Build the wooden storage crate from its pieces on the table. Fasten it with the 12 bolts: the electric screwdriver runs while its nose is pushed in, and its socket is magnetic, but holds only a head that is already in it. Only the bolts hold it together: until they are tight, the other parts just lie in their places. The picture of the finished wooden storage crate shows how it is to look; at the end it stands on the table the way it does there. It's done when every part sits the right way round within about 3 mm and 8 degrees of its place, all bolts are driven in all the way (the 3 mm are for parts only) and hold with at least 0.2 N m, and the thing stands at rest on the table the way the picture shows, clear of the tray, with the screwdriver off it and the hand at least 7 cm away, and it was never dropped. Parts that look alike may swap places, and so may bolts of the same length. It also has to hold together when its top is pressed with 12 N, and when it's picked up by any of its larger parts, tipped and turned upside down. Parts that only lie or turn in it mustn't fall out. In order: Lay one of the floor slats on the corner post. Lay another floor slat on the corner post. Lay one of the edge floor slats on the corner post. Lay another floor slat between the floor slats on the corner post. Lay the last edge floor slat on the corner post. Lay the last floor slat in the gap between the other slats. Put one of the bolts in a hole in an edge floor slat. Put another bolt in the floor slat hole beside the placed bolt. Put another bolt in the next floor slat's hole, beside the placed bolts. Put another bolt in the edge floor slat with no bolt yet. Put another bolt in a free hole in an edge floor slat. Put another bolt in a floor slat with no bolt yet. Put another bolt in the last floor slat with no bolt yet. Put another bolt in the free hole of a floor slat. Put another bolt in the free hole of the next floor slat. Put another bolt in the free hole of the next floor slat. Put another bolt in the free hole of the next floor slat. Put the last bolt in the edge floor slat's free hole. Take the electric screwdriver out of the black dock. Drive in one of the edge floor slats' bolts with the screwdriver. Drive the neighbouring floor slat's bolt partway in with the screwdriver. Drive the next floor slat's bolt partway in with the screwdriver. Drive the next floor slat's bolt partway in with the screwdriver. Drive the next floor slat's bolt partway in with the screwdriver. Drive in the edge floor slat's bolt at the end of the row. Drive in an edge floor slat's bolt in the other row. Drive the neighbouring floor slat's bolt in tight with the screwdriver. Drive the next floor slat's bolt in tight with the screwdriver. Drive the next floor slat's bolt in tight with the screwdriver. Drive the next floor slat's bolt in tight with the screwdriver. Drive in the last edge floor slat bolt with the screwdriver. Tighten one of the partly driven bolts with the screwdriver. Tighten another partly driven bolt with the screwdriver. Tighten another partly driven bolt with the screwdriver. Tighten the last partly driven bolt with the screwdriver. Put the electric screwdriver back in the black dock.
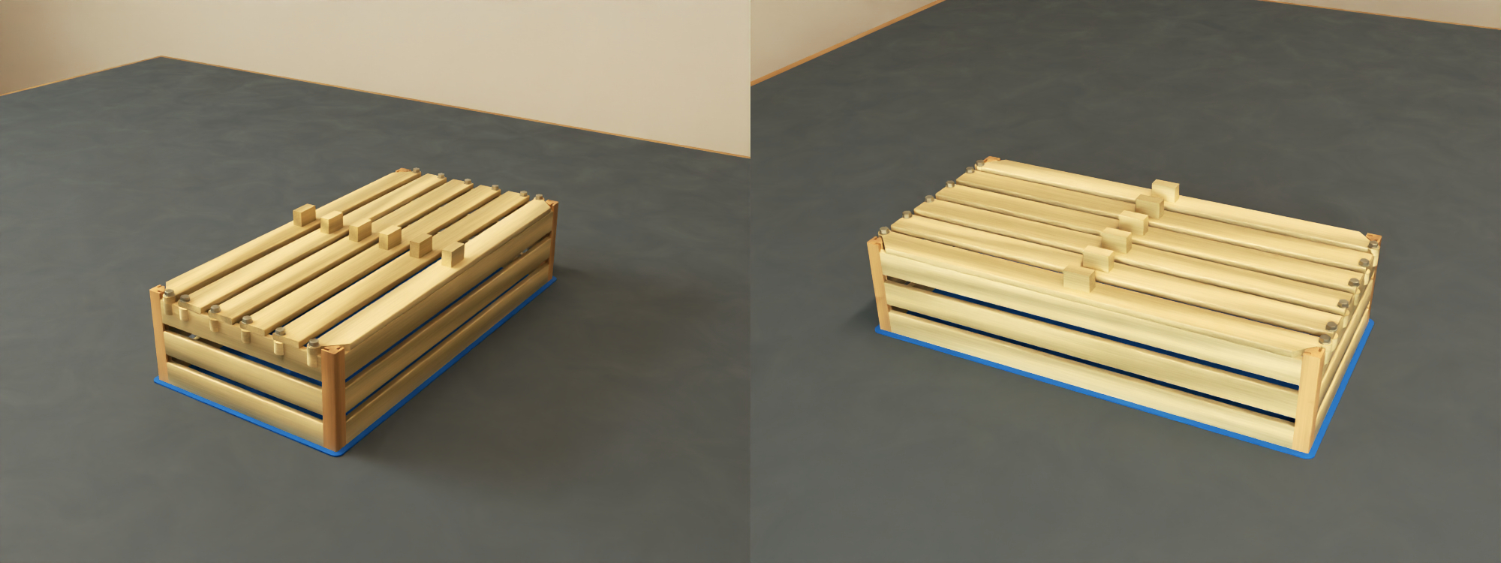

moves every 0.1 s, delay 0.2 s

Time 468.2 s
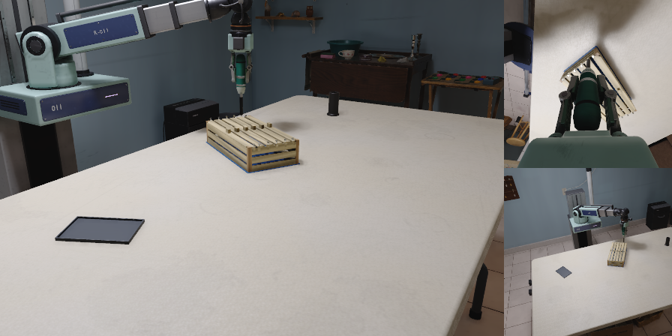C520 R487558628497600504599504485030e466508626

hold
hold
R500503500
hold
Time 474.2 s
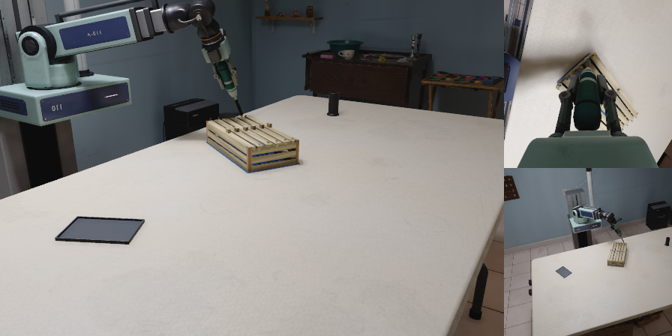C520 R478560620526593528596478482030e442512610

R503491506489500512500
R502493505489500513500
R503495505490500512500
R502497504492500510500
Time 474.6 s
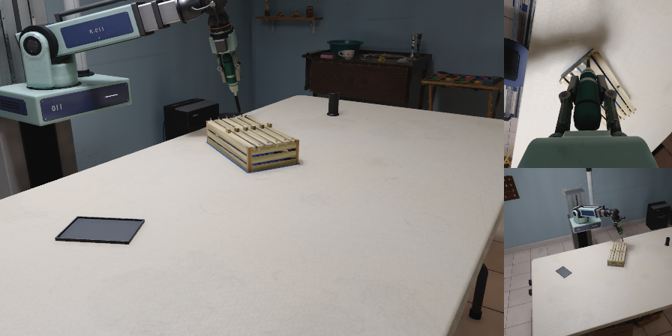C520 R479556622513598516598489484030e451506617

R502498504493501508500
R501500503495501506500
R501501502496500505500
R500503501498500503500
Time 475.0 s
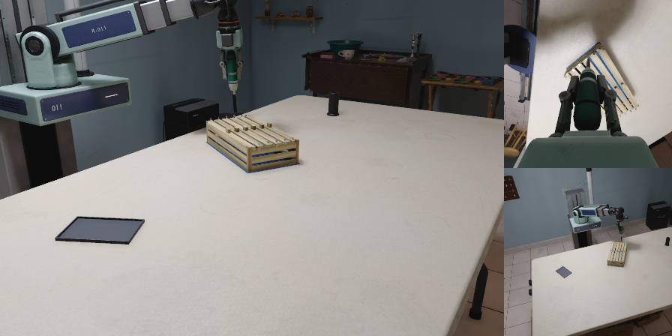C520 R480555624501600506599500485030e458505622

R500503501
R500503500
R500503500
hold
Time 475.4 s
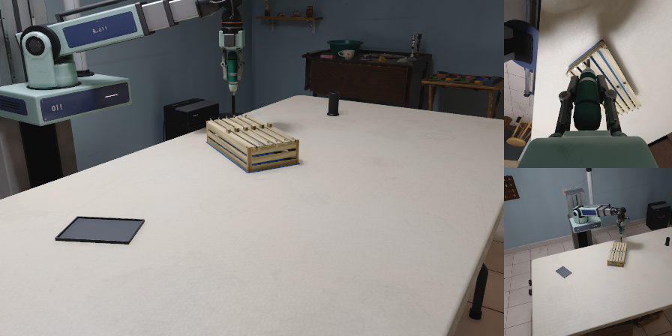C520 R480556624498600504599503484030e460506623

hold
R500500500
hold
hold
hold
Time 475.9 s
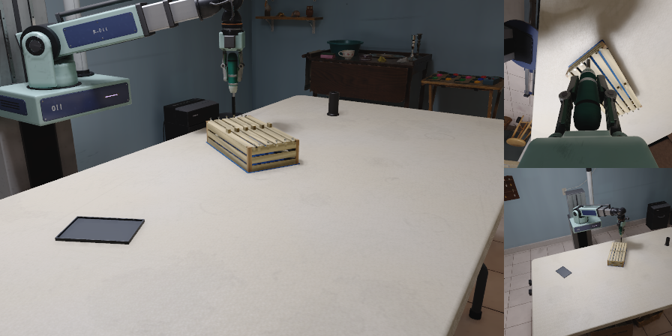C520 R480557624498600504599503484030e460507623

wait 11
R500500501
R501502502
R501503502
R500503501
R500503500
R500503500
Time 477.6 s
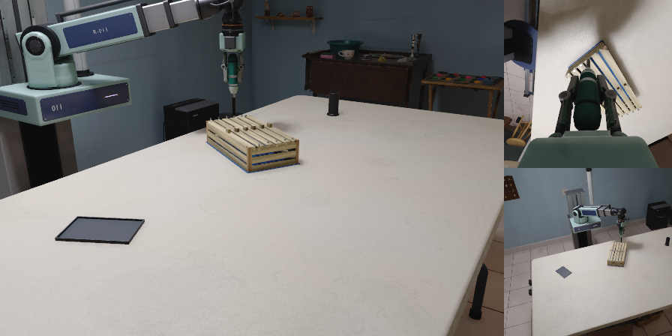C520 R481558625498600504599503484030e460507624

R500503499
hold
R500501499
R500499499
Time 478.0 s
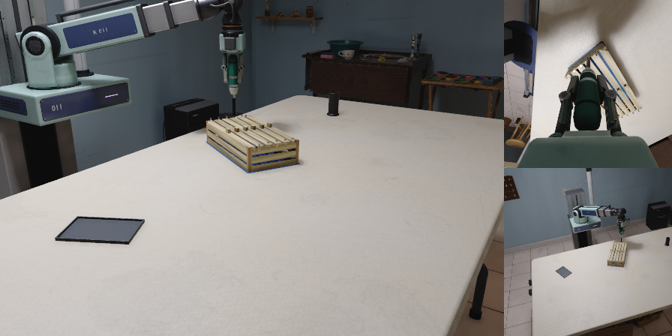C520 R481558625498600504599503484030e460508623

R500498499
hold
hold
hold
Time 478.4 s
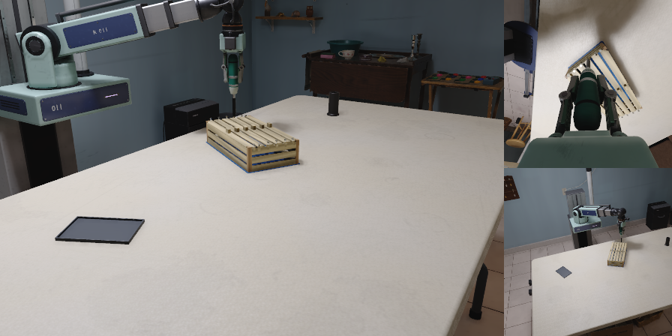C520 R481558625498600505599503484030e460507623

hold
hold
hold
hold
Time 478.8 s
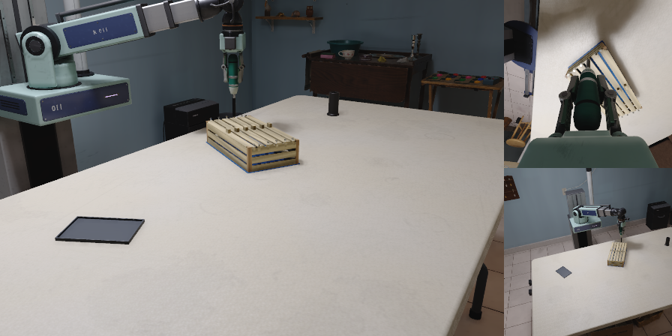C520 R481558624498600504599503484030e460507623

R500500500
hold
R500501500
hold
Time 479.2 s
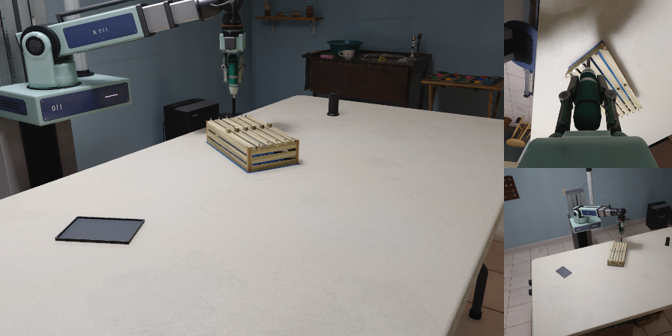C520 R481558625498600504599503484030e460507623

R500503500
R500504500
R500505500
R500505501
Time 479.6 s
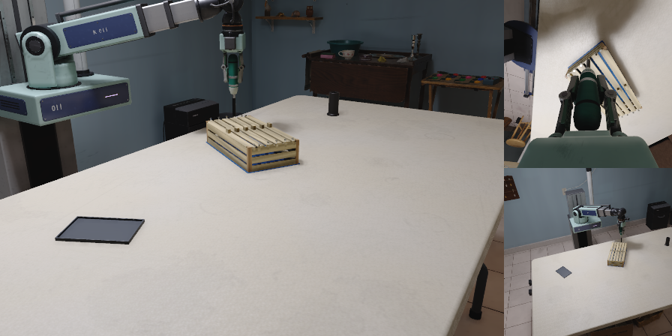C520 R481558625498600504599503484030e460508623

hold
R501505500
hold
hold
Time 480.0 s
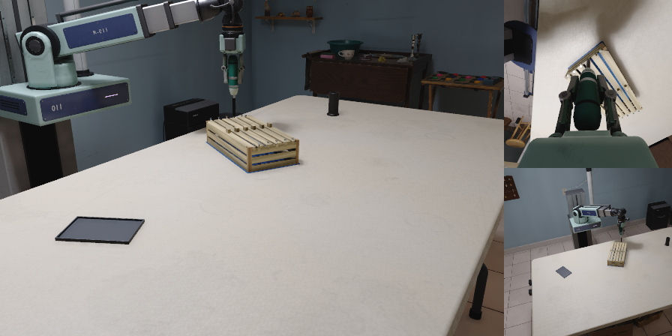C520 R481559625498600504599502484030e460508624

hold
hold
hold
hold
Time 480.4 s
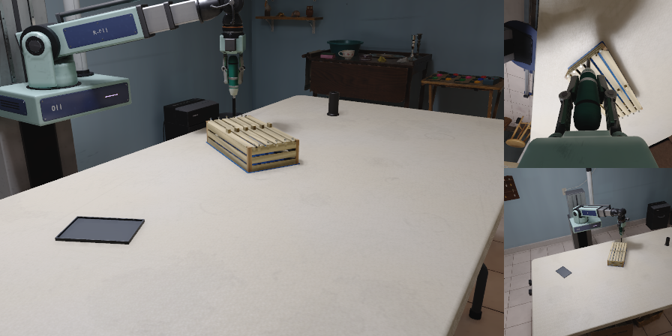C520 R481559625498600504599503484030e460508623

hold
R500504499
hold
hold
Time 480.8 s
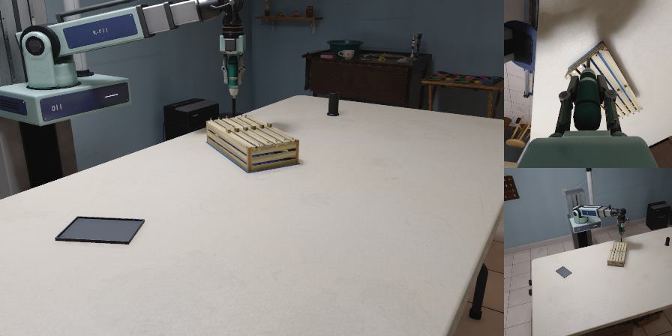C520 R481559625498600504599503484030e460508623

hold
R500503500
hold
hold
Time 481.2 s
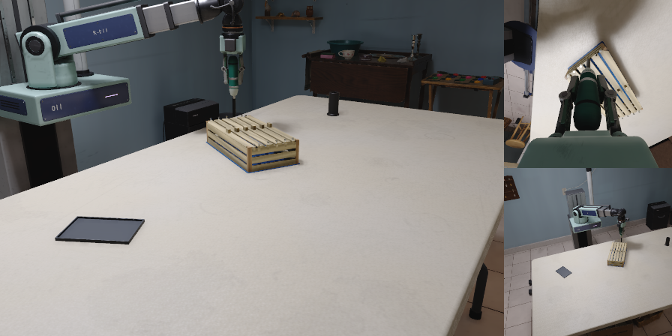C520 R481559625498600505599503484030e460508623

hold
hold
hold
hold
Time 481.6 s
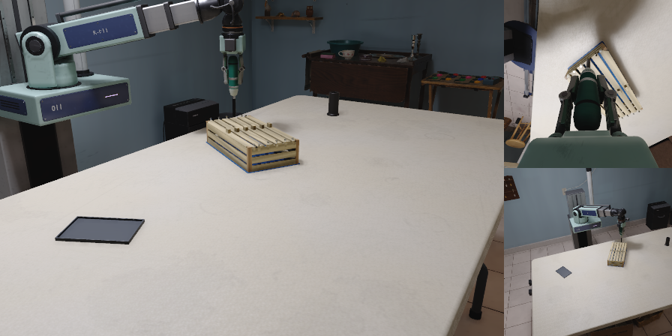C520 R481559625498600504599503484030e460508623

hold
hold
R500500500
R500499499
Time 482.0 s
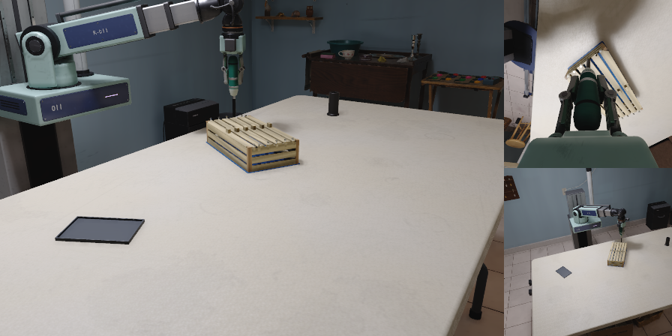C520 R481559625498600504599503484030e460509623

R500499499
hold
R500500500
hold
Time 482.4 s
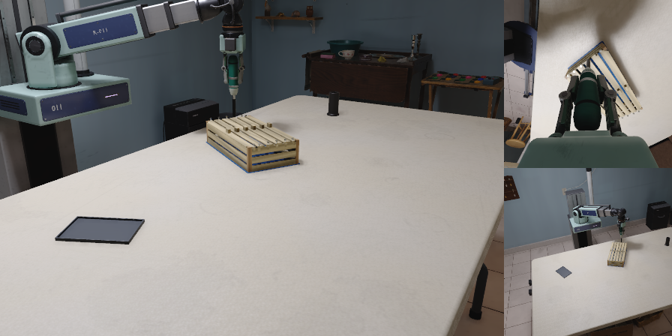C520 R481559625498600505599503484030e460508623

hold
hold
hold
hold
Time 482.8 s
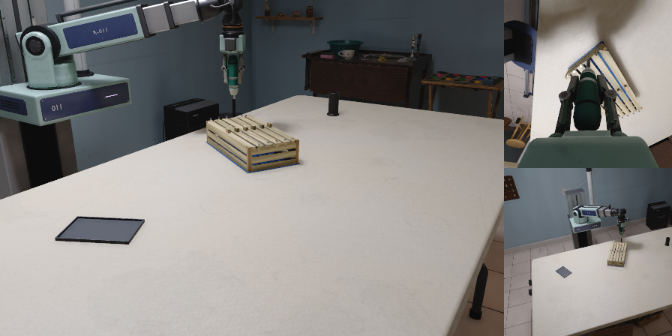C520 R481559625498600504599503484030e460508623

hold
hold
hold
hold
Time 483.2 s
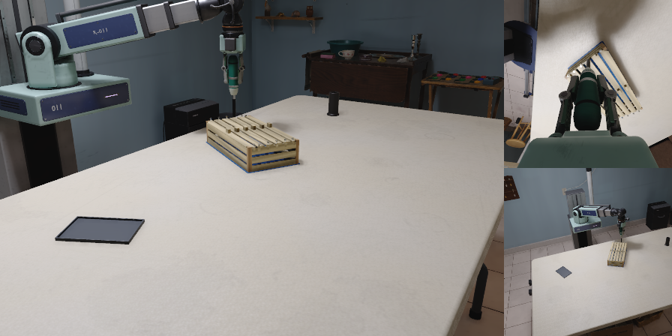C520 R481559625498600504599503484030e460508623

hold
R500500499500500499500
R496500493506500496500
R492500486512500492500
R488502481517500488500
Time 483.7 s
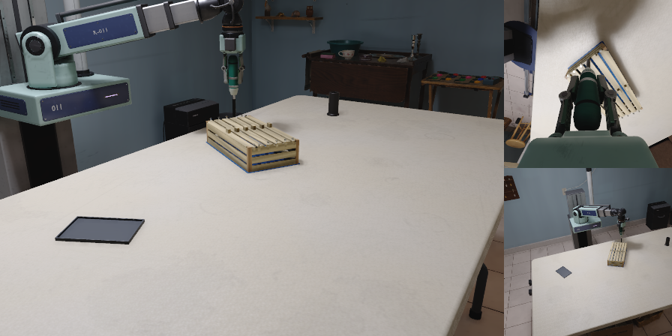C520 R480559624499600506599502485030e459508622

R486503479519500486500
R485505479519500486500
R486506480518500487500
R490504485513500490500
